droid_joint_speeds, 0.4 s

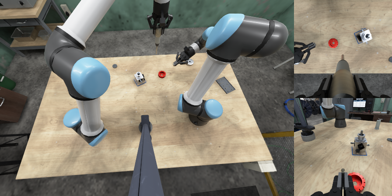R joints -21 18 109 67 53 20, 467 -274 153, -44 81 -40, 88 47 -1, 2. L joints 39 27 46 74 90 39, 493 -109 413, 0 0 -100, 0 100 0, 38. Camera -103 -4 839, 38 -2 -92, -6 -100 0

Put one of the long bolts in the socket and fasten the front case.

[0.35, 0.28, -0.26, -0.51, -0.46, -0.27, 0.99, 0.00, 0.00, 0.00, 0.00, 0.00, 0.00, 0.67]
